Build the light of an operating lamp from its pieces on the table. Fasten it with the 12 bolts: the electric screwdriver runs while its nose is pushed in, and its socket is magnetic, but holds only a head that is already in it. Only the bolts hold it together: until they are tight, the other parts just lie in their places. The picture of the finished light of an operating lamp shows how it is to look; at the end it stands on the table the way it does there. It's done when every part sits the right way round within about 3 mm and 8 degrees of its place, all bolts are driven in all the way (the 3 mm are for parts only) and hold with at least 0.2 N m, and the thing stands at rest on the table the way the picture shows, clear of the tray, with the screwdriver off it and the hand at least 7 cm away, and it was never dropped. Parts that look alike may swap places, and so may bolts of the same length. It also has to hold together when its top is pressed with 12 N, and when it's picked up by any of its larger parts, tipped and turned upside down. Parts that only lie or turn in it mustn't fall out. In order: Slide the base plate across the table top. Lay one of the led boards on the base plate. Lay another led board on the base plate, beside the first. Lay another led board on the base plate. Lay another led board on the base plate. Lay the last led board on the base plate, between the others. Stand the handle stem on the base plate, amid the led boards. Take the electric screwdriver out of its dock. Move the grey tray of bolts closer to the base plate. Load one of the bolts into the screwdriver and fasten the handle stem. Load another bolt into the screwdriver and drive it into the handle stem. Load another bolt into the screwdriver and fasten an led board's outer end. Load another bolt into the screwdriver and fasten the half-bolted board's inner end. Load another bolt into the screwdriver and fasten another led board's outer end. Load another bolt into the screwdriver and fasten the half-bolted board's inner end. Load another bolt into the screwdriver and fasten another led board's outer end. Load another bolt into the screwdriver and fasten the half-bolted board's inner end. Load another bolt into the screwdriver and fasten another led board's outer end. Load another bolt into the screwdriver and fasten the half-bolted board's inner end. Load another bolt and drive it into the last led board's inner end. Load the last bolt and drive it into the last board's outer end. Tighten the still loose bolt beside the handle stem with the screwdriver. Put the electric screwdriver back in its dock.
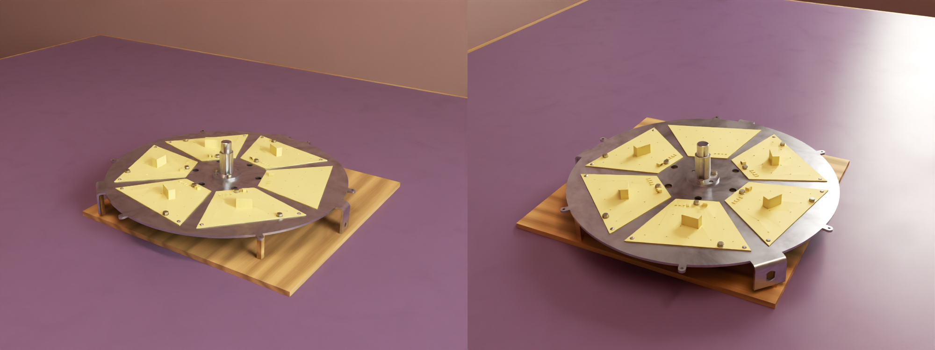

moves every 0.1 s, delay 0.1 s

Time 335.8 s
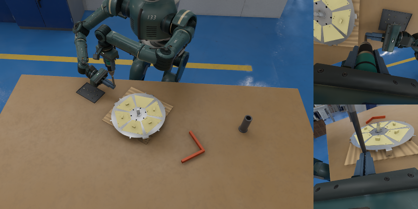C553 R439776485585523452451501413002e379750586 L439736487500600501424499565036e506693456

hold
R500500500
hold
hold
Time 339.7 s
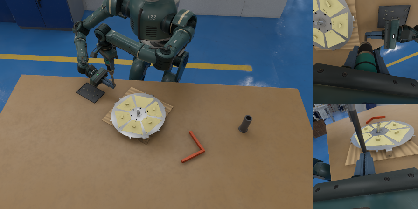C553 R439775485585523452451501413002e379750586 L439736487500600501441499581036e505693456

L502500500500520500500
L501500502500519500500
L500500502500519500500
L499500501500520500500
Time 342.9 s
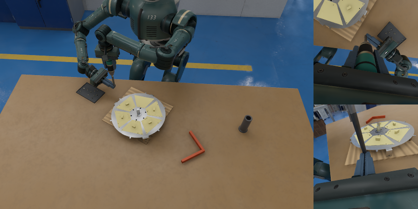C553 R439775485585524452451501413001e379750586 L438736487500600501402499518036e506693455

hold
hold
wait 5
R500499500500500499509
R500500500
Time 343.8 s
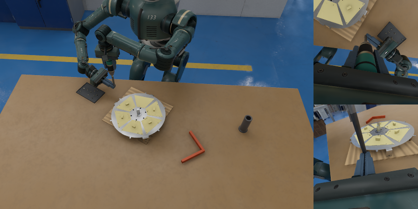C553 R439775485585523452451501413002e379750586 L438736487500600501402499518036e506693455

hold
R500501500
R500501500499500500509
R500502501
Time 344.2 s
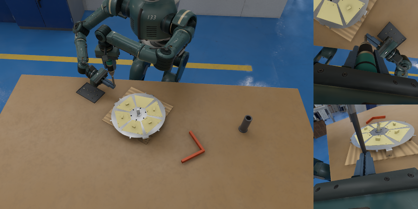C553 R439776485585523452451501413002e379750586 L438737487500600501402499518036e506693455

R500502501
R500503500
hold
hold
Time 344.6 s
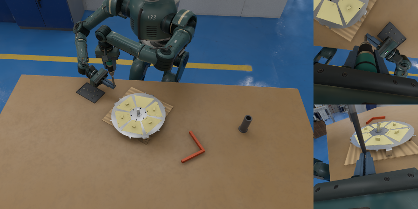C553 R439776485585522452451501413002e380751586 L438737487500600501402499518036e506693455

hold
hold
hold
hold
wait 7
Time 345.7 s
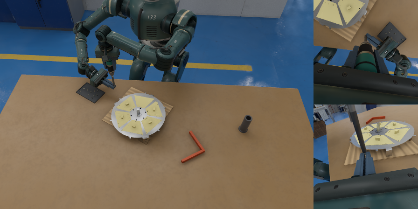C553 R439776485585522452451501413002e380751586 L438737487500600501402499518036e506693455

hold
R500502500501500501514
R500502500501500501507
hold
hold
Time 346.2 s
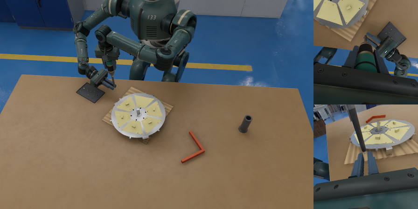C553 R439777485585523452451501413010e379751586 L438737487500600501402499518036e506693455

R500499500
R498499501 L500497500
R495498503 L501495500
R491499504498499504500 L505493496
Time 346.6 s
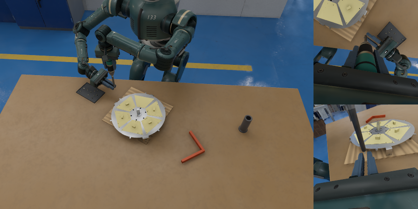C553 R438777485585524452451501413009e379750586 L438736487500600501402499518036e506692456

R487500505495497509500 L511492489
R484502504491494517500e490485501 L521493479
R482505502487492525500 L529495471
R482506501486489529500 L535497466
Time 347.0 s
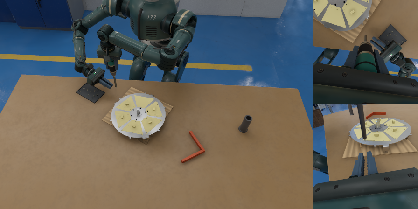C553 R432777487582534454457484411009e376745587 L444734481499600501402499518036e516692452

R482507502486486530500 L538498464
R480507502487484530500 L538497463
R479506502487482529500 L537496464
R479505502489480528500 L536496464
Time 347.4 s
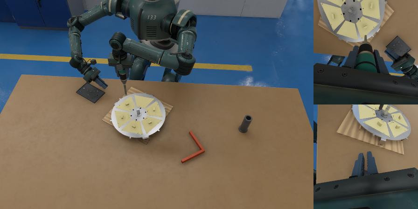C553 R424779488570560461491453412009e372738584 L460733465499600501402499518036e535695449

R480505502490479528500 L536497464
R480505502492477527500 L532502467
R479506503493476526500 L525508474
R478505502495475525500 L514517485
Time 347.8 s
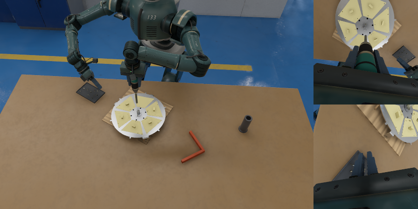C553 R415781488552580471539448424009e371733579 L474734451499600501402499518036e549697449

R478505502496474524500 L505523495
R478504503498472523500 L501522499
R478504503500472523500 L500516500
R479504503502471522500 L500507501
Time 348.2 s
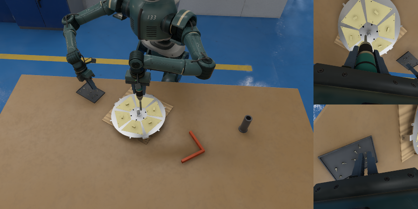C553 R406784490530594484580466451009e370729572 L477743448500600501402499518036e551701449

R479504503503471520500e501486482 L500501501
R481505503505473517500
R483507503505476515500
R488508502504484510500 L500499500
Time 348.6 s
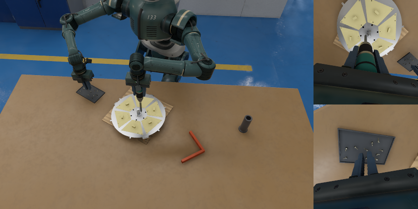C553 R398786491507600497599493488009e371724565 L477744448500600501402499518036e551702449

R493507501502492505500
R497505500501497502500
hold
hold
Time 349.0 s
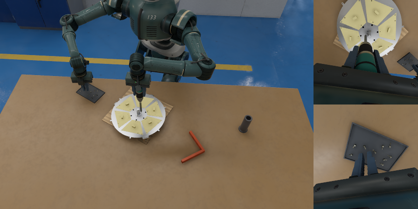C553 R395789492499600500600501500009e372724564 L477744448500600501402499518036e551702449

hold
hold
hold
hold
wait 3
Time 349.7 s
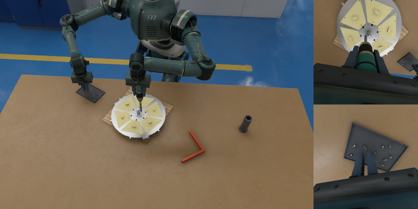C553 R395789492500600500600500499009e372724564 L477744448500600501402499518036e551702449

hold
hold
hold
hold
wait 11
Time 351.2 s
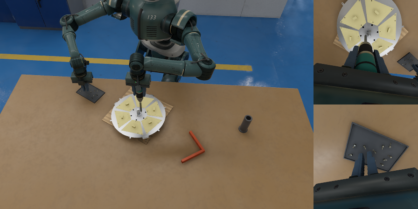C553 R395789492500600500600500499009e372724564 L477744448500600501402499518036e551702449

hold
hold
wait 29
R500502501500497500500 L499500500
R501504503500495500500 L498501499
